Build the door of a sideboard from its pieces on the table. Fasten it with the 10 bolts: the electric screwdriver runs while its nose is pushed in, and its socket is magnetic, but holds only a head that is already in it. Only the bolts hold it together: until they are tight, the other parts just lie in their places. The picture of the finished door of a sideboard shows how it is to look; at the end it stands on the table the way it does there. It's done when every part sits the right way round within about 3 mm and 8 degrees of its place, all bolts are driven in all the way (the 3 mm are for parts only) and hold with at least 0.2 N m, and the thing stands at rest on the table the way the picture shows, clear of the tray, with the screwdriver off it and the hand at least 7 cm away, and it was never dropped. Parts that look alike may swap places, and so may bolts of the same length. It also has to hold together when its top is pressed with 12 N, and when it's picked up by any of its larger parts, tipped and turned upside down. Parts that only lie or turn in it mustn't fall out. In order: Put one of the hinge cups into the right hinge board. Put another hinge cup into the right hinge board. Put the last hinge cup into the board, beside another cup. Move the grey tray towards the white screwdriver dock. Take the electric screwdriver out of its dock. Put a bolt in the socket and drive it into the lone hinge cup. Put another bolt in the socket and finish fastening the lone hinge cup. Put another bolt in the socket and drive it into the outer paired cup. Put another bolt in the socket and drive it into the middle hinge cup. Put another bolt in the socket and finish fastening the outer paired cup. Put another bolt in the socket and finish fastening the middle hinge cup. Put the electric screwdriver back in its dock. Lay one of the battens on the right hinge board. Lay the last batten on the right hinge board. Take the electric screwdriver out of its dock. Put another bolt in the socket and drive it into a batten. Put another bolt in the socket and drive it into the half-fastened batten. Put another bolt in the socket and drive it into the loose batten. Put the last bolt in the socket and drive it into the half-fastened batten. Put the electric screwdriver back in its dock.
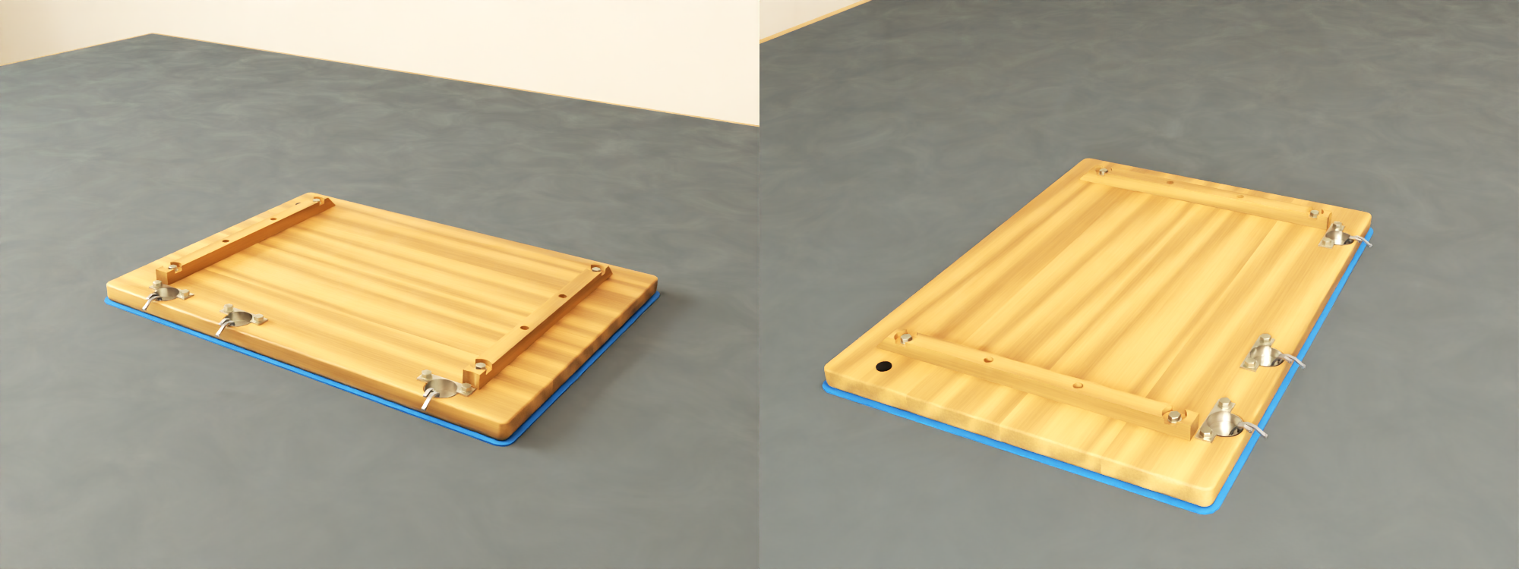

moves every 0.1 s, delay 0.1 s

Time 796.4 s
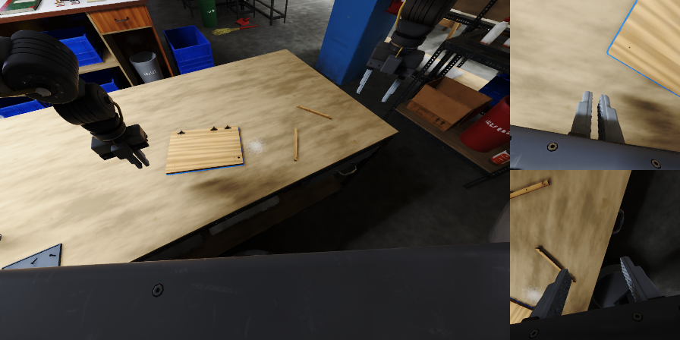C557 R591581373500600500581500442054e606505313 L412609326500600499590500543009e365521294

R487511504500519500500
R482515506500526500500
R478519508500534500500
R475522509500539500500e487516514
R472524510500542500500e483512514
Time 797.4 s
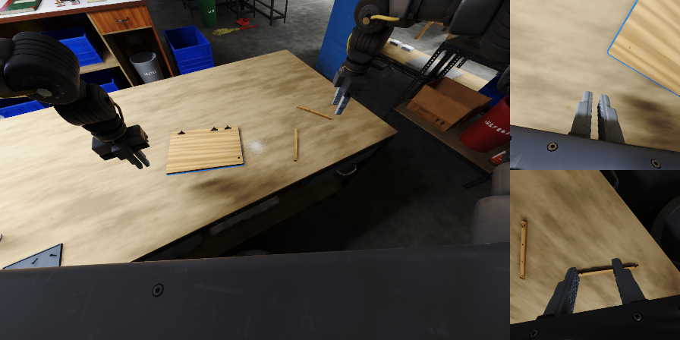C557 R570600381500600500479501402044e593519326 L412610326500600499590500543009e365521294

R476527508500542500500e481519512
R477527508501542500500
R478528508501542500500
R478529507500542500500e479523509
R478529508500542501500
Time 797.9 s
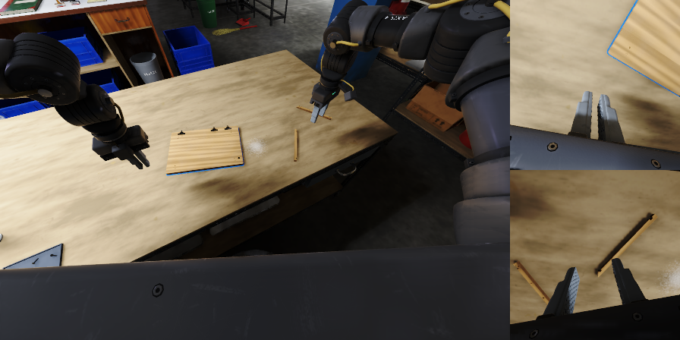C557 R559613384501600500424501435044e585529331 L412610326500600499590500543009e365522294

R478528508501541500500
R479527507501538500500
R482526505500533500500
R487523504500525500500
R491520503500518500500
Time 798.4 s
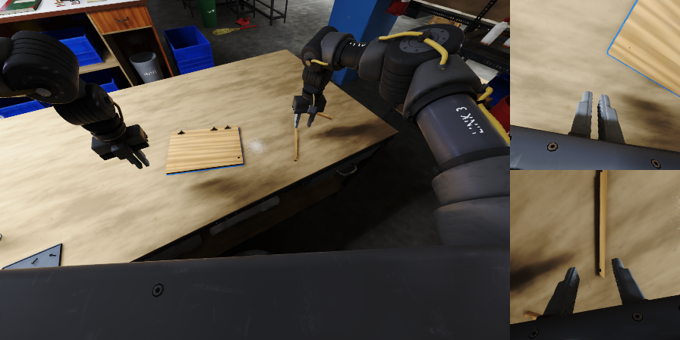C557 R549627388501600500400501497044e574541335 L412609326500600499590500543009e365521294

R495513502501509500500
R498508501
hold
R500501500500500500500
hold
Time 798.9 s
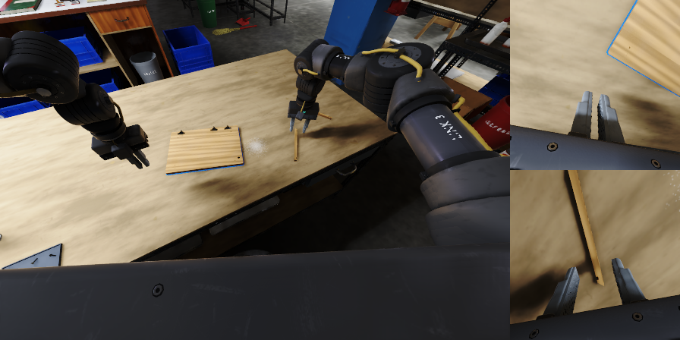C557 R546633389501600500401501514044e570547336 L412609326500600499590500543009e365521294

hold
hold
hold
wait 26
R501500500500500500479
R501503500
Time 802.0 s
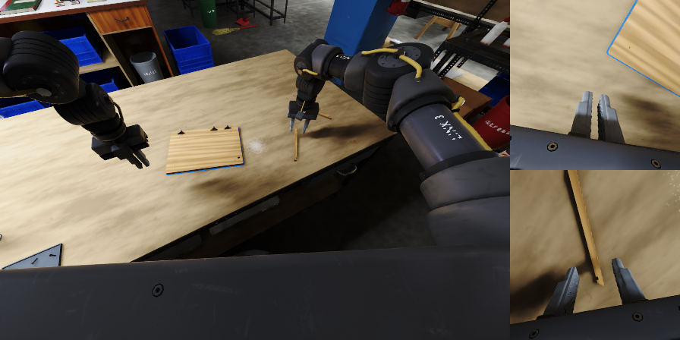C557 R546633389501600500401501514040e569547336 L412609326500600499590500543009e365521294

R501507501
R500512501
R500516501
R501518501
R501516501
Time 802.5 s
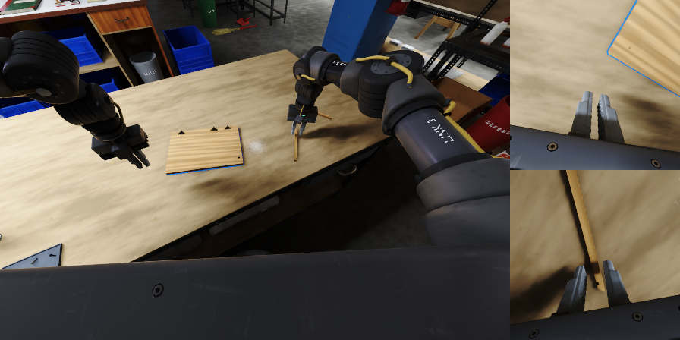C557 R547639389501600500401501514023e568551336 L412609326500600499590500543009e365521294

R501513500
R500509500
Re501499500
hold
hold
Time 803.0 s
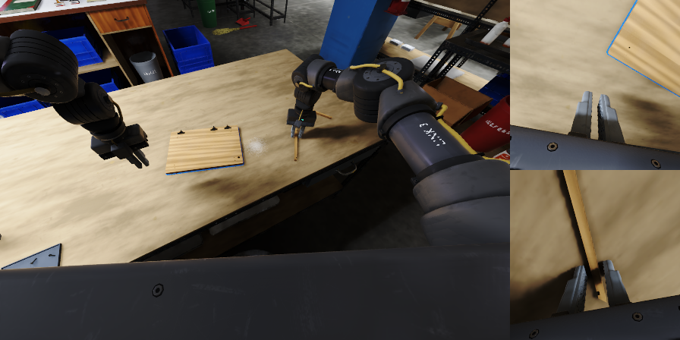C557 R547642390501600500401501514023e567553336 L412608326500600499590500543009e365520294

R500499500500500501477
hold
R500501500
R500501500
hold
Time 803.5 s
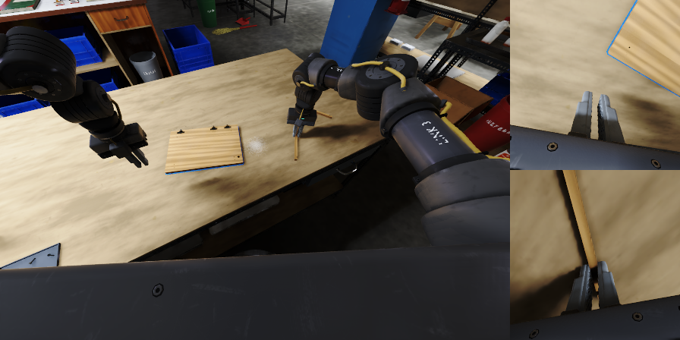C557 R547642390500600500401500514009e568552336 L412608326500600499590500543009e365520294

hold
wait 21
L501500500500500500524
R500497500 L506500502500501498500
R500494499500499500500 L513500505500502496500
R498488498500495501500 L525499511501504493500
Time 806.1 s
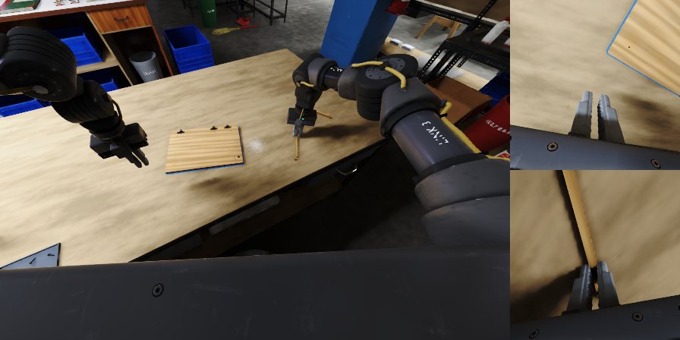C557 R547641390500600500401500514008e568551336 L414608327502600499591499542019e365521294

R495484495500490502500 L536498515501505490500
R491481491501481505500 L547497519502506487500
R487482485501473507500 L553498521502507485500
R483483482502465508500 L556497522503508483500e514509517
R480485479503460509500 L557497522503508483500
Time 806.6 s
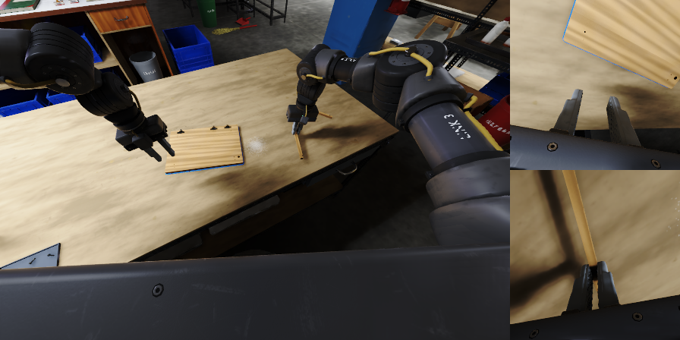C557 R542634385493600501402494483008e578543335 L434607335522598500592479532033e371524302

R479485478505457510500 L557496523504508483500
R479486477506457511500e525485493 L557497523505508483500
R479485478508458511500 L556496523505507483500
R479486477509458511500 L556496523505507483500e518517517
R479485478511458511500 L556495524506507483500
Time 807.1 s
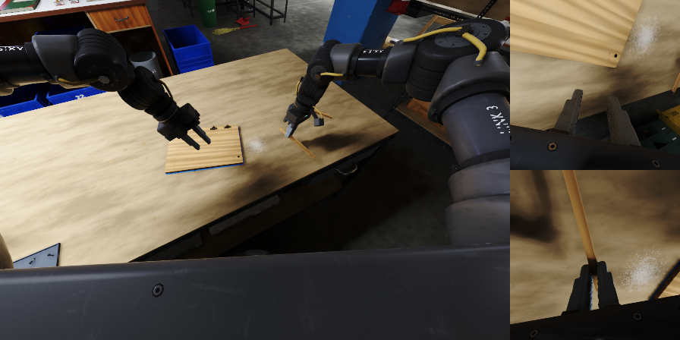C557 R533627375478598500435485426008e588537332 L460606345546589502587455519033e378530309

R479486478512459511500 L555495524506507483500
R478487478514459511500 L551498521506505485500
R478488478515460511500e513492494 L544501517505504488500
R478489477517460511500 L535505511504503492500
R479491476518461511500 L525507507502502495500
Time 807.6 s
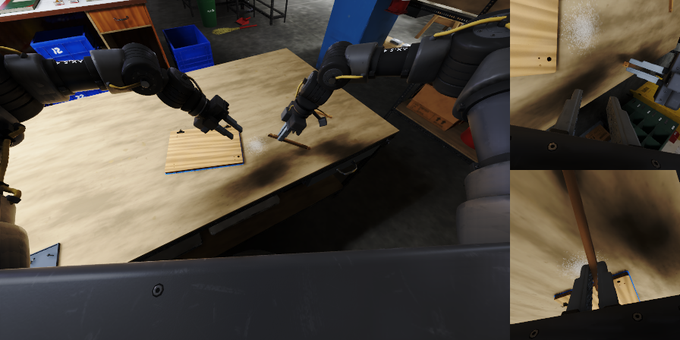C557 R522620364460592499503500400008e596533329 L486604356567574503574433506033e389540318

R478492475520462511500 L516507504501500497500
R478492476521463511500 L508505502
R477492476522463511500e507500497 L503503500
R478493476523464511500
R478493476525465511500
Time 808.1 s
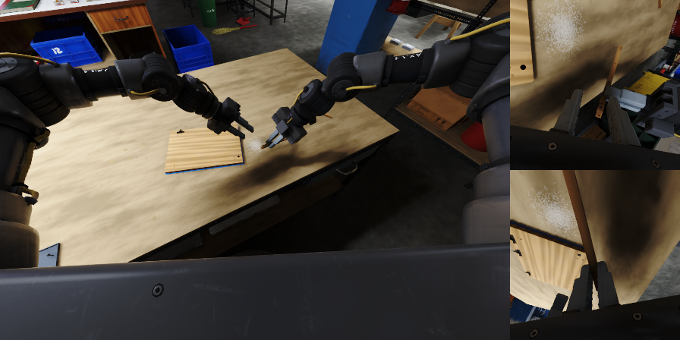C557 R511616352445583498559538429008e601532327 L494607358571571503571429504033e394544321

R478493476526467511500
R480493479524471511500
R483494481521475509500e502503500
R488495487516482507500
R492496491511488504500
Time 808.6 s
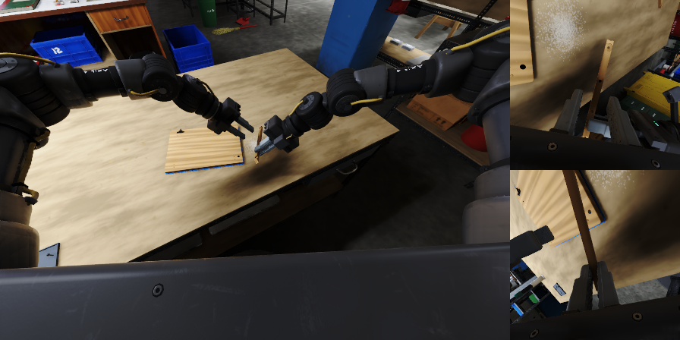C557 R501612341432573497573568488008e603534326 L494607358571571503571429504033e394544321

R496499496505494502500
hold
hold
hold
hold
hold
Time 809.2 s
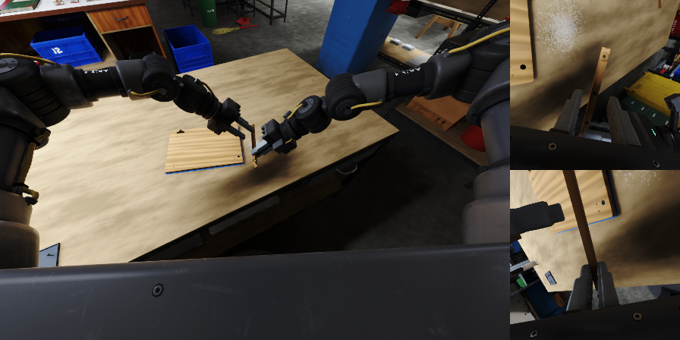C557 R498612339429571497571571503008e603535326 L494607358571571503571429504033e394544321

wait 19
L501501500501500500489
L502503500
L504505501
L506507502501499500500
L508507501
L507507500
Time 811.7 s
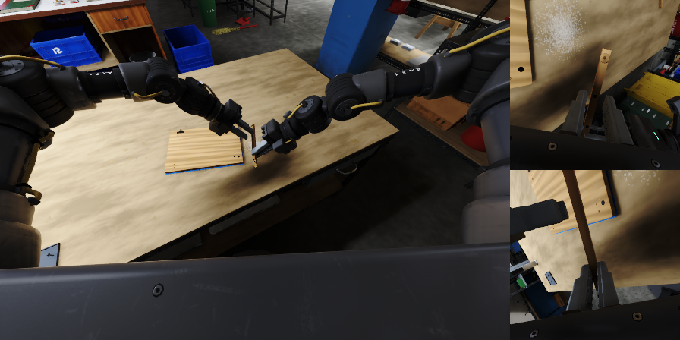C557 R498612339429571497571571503008e603535326 L496610359571571505571429503022e395546321

L506506500
L504505500
L503503500
hold
hold
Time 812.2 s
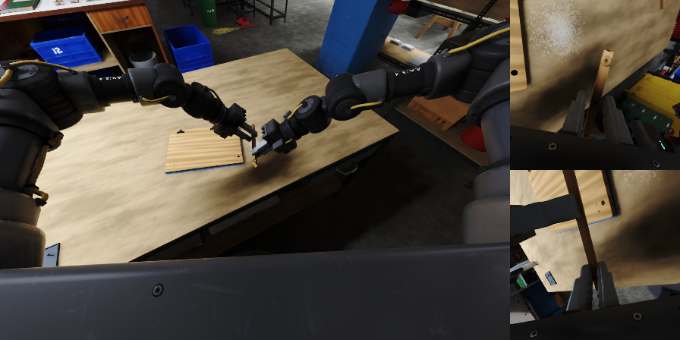C557 R498612339429571497571571503008e603535326 L498612358571571505571429503022e397548322

L500499500500499500478
hold
L500500500500500500500
hold
hold
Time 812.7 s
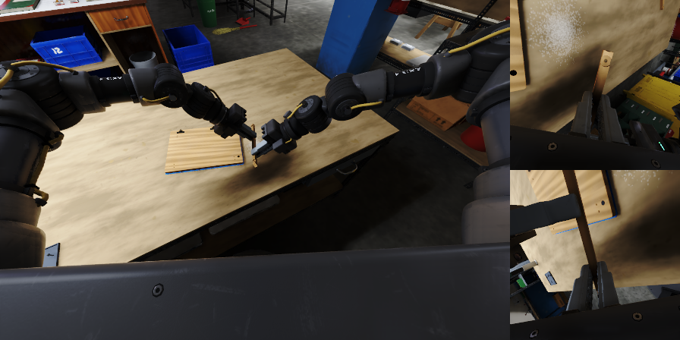C557 R498612339429571497571571503008e603535326 L498612359571571505571429504009e397548322

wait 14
R500499499500500500519
hold
hold
R500500500
R501500500
R501499500
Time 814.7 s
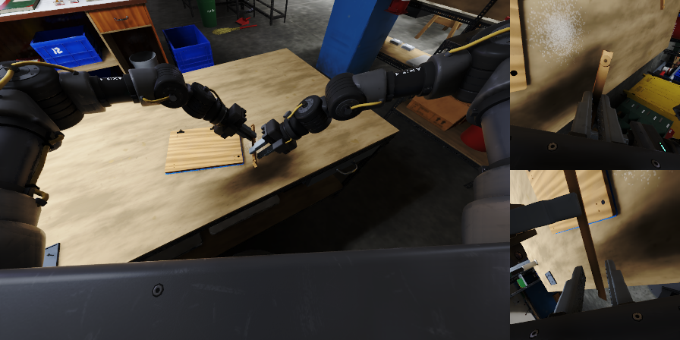C557 R498612339429571497571571503027e603535326 L498612359571571505571429503009e397548322

R503497500
R510490500
R517483501
R519481501
R516484501
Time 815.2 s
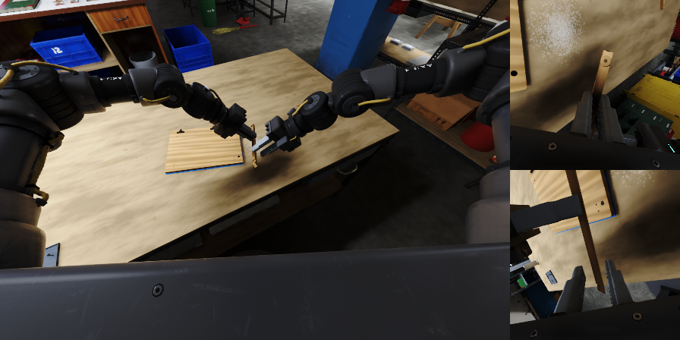C557 R502608339429571497571571503027e606532324 L498612359571571505571429503009e397548322

R509491500
L499500500
hold
hold
hold
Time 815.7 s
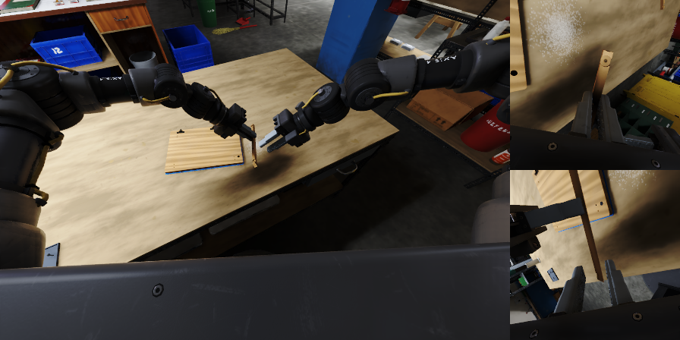C557 R506604339429571497571571503027e610530321 L498612359571571505571429503009e397548322

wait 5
L496500501500500501500
L489500503500500503500
L478500506499499506500e495486498
L468501508498499509500
L457502510498499512500
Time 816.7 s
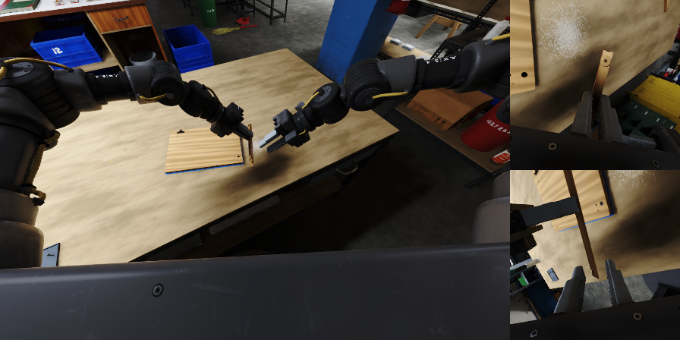C557 R506605339429571497571571503027e610530322 L492613360567575505574433505009e395544321

L449503512498499514500
L444503514498498515500
L444503513498498515500
L444504514498498516500e502478497
L444506514498498516500
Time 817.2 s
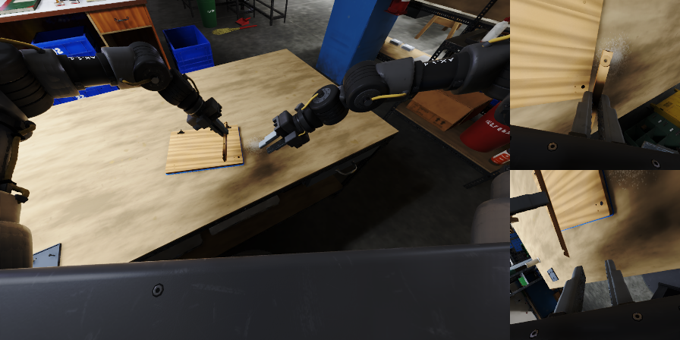C557 R506605339429571497571571503027e610530322 L469614366549587504586450508009e392537319

L444509514498498516500
L444512513498499516500
L444514513498499516500
L446515513498498516500
L448516513499498515500
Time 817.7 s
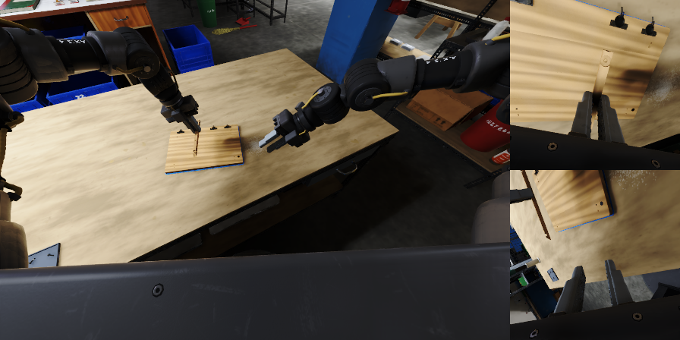C557 R506604339429571497571571503027e610530321 L438619373522598501597478512009e396530320

L451516512499498515500
L459516510499499512500e510514507
L469515508499499510500
L480513505500499506500
L490509502
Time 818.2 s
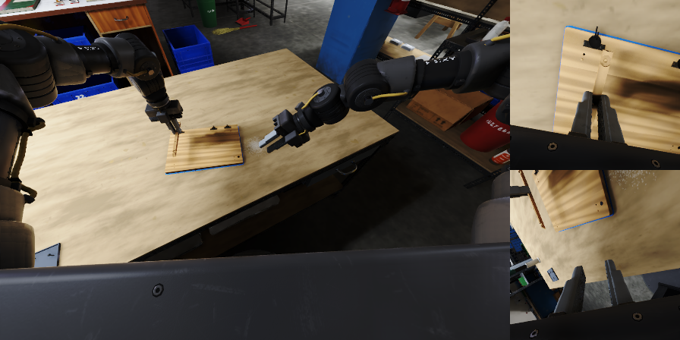C557 R506604339429571497571571503027e610530321 L418626378503600500599497515009e400534322

L497505500500500501500
hold
hold
hold
hold
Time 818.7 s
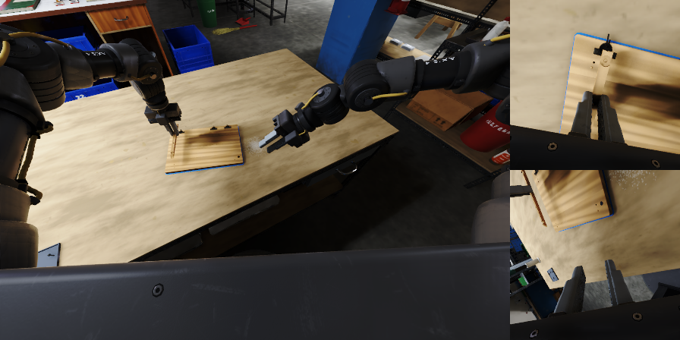C557 R506604339429571497571571503027e610530321 L416629379500600499599500516009e401536323

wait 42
L499502499
L498506496501500500500
L497512493
L496516490502500501500
L496517491
L497515494
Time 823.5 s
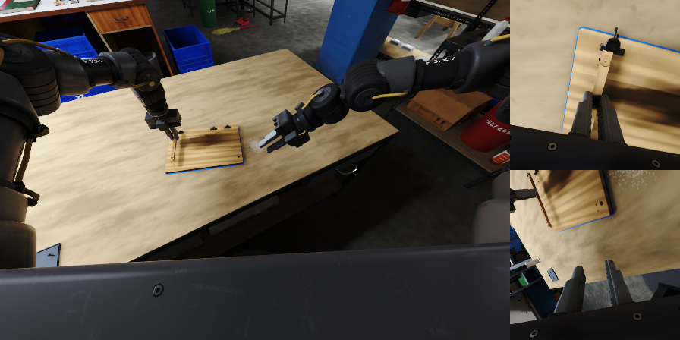C557 R506604339429571497571571503027e610530321 L414634376499600501599500516009e398538322

L499511497
L500507499
L500504500
L499503500
hold
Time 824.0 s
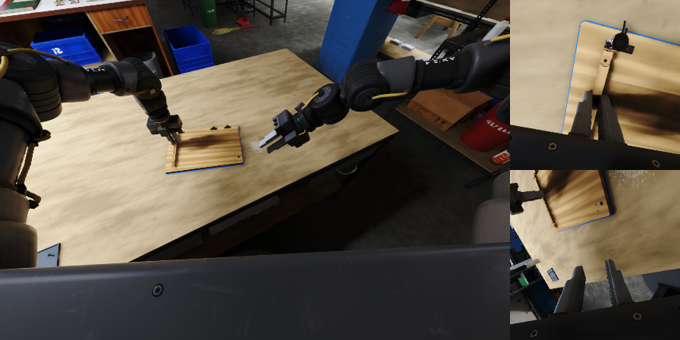C557 R506604339429571497571571503027e610530321 L414638375499600502599500516009e396541321

hold
L500501500
hold
L501501500500501500500
hold
hold
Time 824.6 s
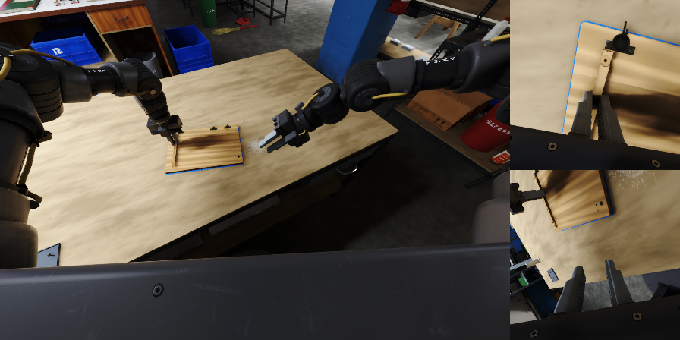C557 R506604339429571497571571503027e610530322 L414639375499600502599501515009e396541322

L500501500499500499500
L499501500
L499501499
L499502499499500500500
L500502499
L501503499
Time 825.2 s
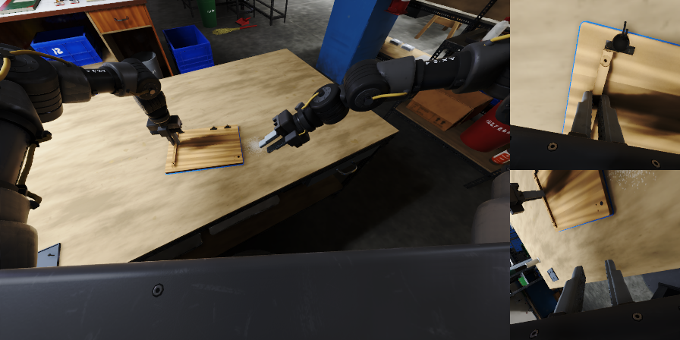C557 R506604340429571497571571503027e610530322 L414639375500600501599500515009e396541322

L501503500
hold
L500503500
hold
L500503499498500500500
hold
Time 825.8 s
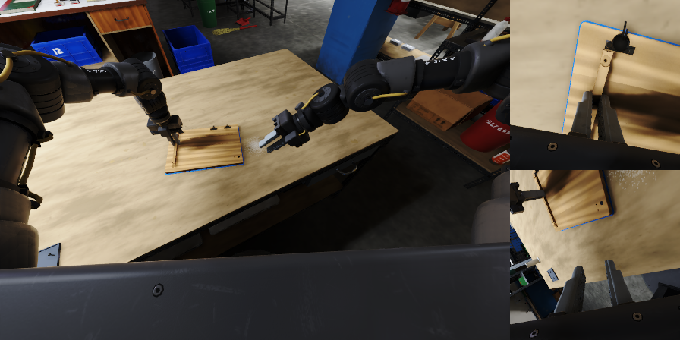C557 R506604340429571497571571503027e610530322 L414639375500600501599500515009e396542322

hold
hold
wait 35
L500503500499500500514
L500502499499500500513
hold
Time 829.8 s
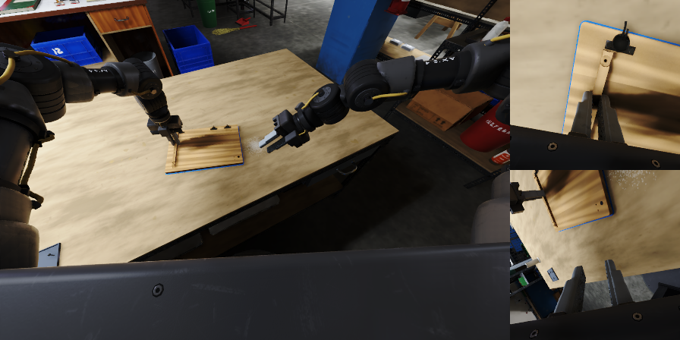C557 R506604340429571497571571503027e610530322 L414639375500600500599500516016e397542322

hold
hold
L500497500
L500493500500501500524
L500485501
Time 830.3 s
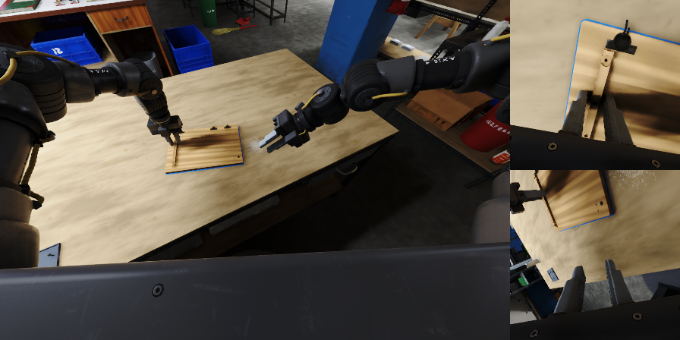C557 R506604339429571497571571503027e610530321 L414638375500600500599501515022e397541322

L500480500
L500478499
L500483499
L500491500
hold
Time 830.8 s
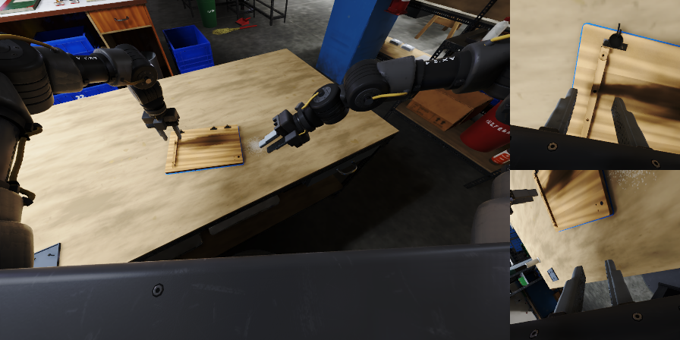C557 R506604340429571497571571503027e610530322 L414630375500600500599500515046e396536321

hold
hold
hold
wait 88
B500500502
R497500500500499500500 L497500498500499500500 B500500508
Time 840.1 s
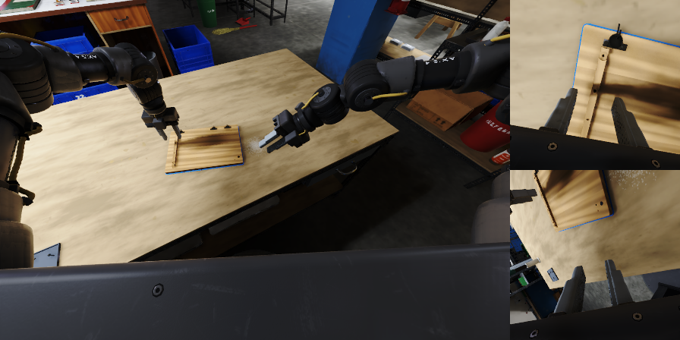C557 R506604339429571497571571503027e610530321 L414630375500600500599500515046e396536321

R492500500500498500500 L489500493500498500500 B500500520
R484500500500496500500 L479500488500496499500 B500500533
R477500500500495500500 L471500484500495499500 B500500544
R475500500501495500500e477497511 L470501482500494499500 B500500553
R478500499501495500500 L473500483500495500500 B500500562
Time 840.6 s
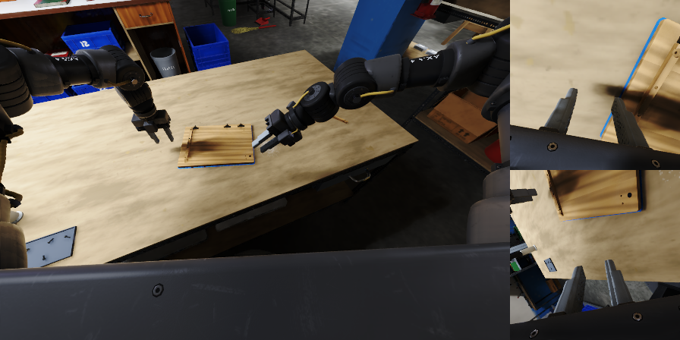C557 R500604340429570493570571507027e607530322 L405630370500600499598500520046e391535319

R482499499500495500500 L477499484500495500500 B500500569
R483499499500496500500 L480499485500496500500 B500500575
R485500499500497500500 L482500487500496500500 B500500579
R488500498500498500500 L486500490 B500500581
R493500498500498500500 L491499492500498500500 B500500581
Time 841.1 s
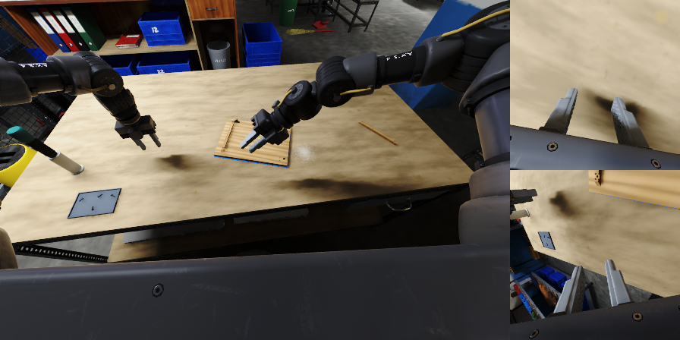C557 R491605339430571487569571512027e595530329 L394631362500600499596500528046e377535309

R497499499 B500500579
R501499500 L501499500 B500500575
R505499501500501500500 L506500504500502500500 B500500569
R510500501500502500500 L511500507 B500500563
R513500501500503500500 L516500510500503501500 B500500553
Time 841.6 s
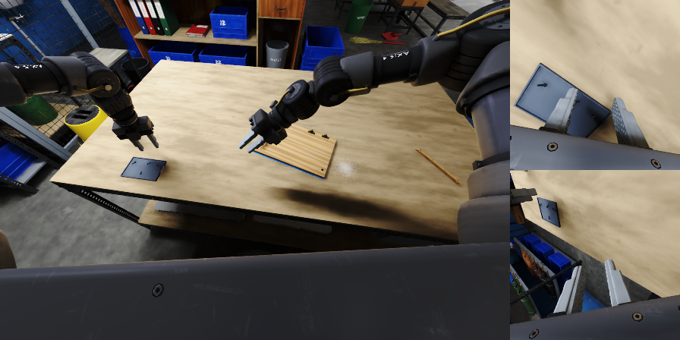C557 R492605339430571487570571512027e596530328 L395631363501600500596500527046e378535310

R517500501500504501500 L520499513500504501500 B500500543
R520500500500505501500 L524499516500505500500 B500500532
R522500500500505500500 L527499518500505500500 B500500520
R523500500500505500500 L529499518500505500500 B500500509
R523500500500505500500e520497489 L529499517500505500500
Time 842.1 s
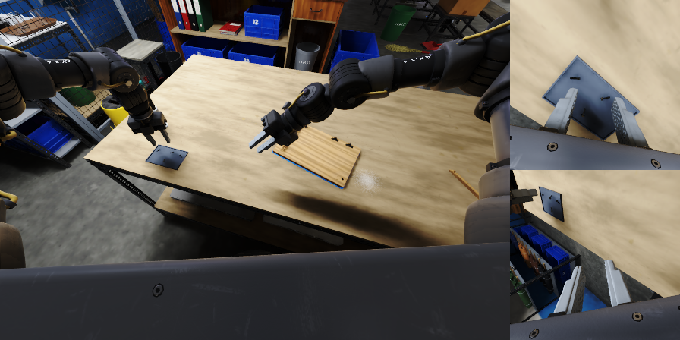C557 R500605340429570493570571508027e603531325 L405631370500600499598500521046e386536316

R520500499500505500500 L524500514500504500500
R512499499 L516500509500503500500
R505499499 L507500504500502500500
R501500500
hold
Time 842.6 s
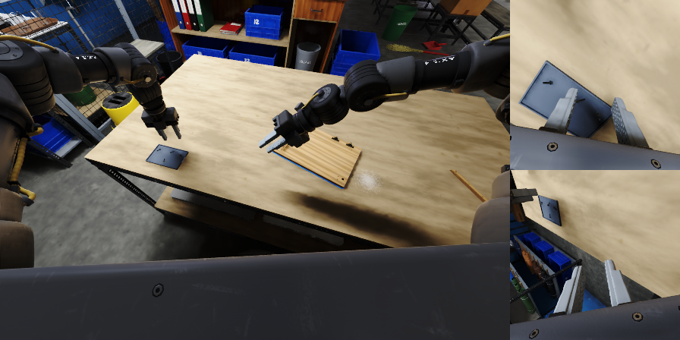C557 R506604339429570496570571504027e610530321 L414630375500600499599500515046e396537321

hold
R500500499500501500500
R500500499
R500500499500500500500
R500500500
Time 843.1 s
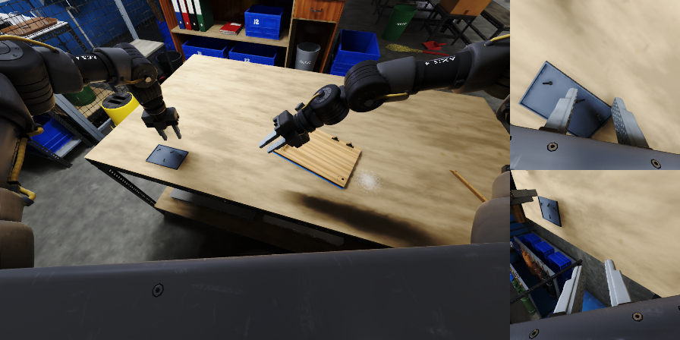C557 R506605339429570497570571503027e610530321 L414630375500600499599500515046e396537321

hold
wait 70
R501500500500501500516
R506500500498502499500
R514501501496504498500
R526501502493507497500
